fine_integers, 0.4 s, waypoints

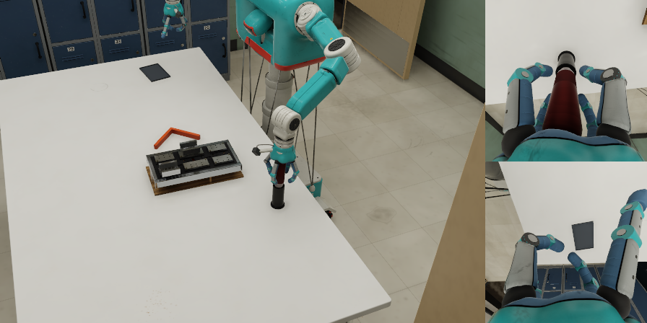R 379 -258 253, 0 0 -100, 60 -80 0, 13, tips 0 -13 111, 94 0 110, 0 13 111, -92 0 112. L 394 666 124, 4 1 -100, 50 -87 1, 56, tips 0 35 123, 35 0 123, 0 -34 123, -35 0 123. Base. Camera 1141 1816 1233, -37 -70 -61, -89 46 1
37852,-25796,25257,-29784,-9943,-27,1277,0,-1304,11125,9447,0,11011,0,1313,11116,-9222,0,11202,39443,66649,12397,30313,8125,626,5552,0,3480,12302,3484,0,12270,0,-3412,12324,-3473,0,12292,0,0,0

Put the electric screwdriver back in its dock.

37857,-25798,25253,-29782,-9942,-20,1332,0,-1356,11123,9753,0,10706,0,1366,11112,-9534,0,10901,39423,66697,13014,30309,8129,626,6019,0,3792,12302,3788,0,12270,0,-3724,12324,-3785,0,12292,1,-1,3
